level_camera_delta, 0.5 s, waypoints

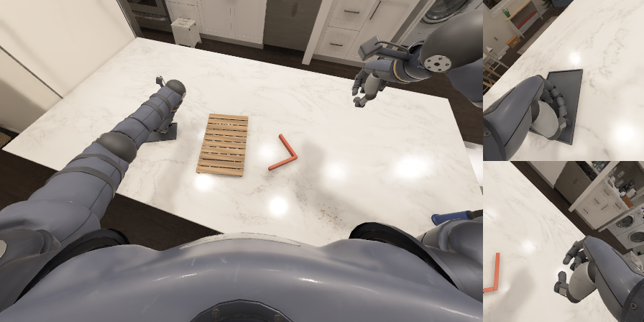R 318 322 365, 0 100 0, 19 0 98, 6, tips 18 32 106, 18 62 108, 6 44 74, -10 41 66, -21 39 60. L -357 598 482, -11 99 13, 76 0 65, 0, tips 18 -41 105, 19 -54 107, 7 -45 63, -10 -42 56, -21 -41 51. Base. Camera 596, 0 89 47, 100 0 0

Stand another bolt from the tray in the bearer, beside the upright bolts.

R500500500500500500501i500500500m500500500r500499500l500500500 L500478501500500500500t500495498i501505498m500500500r500498500l500499499 B500500500
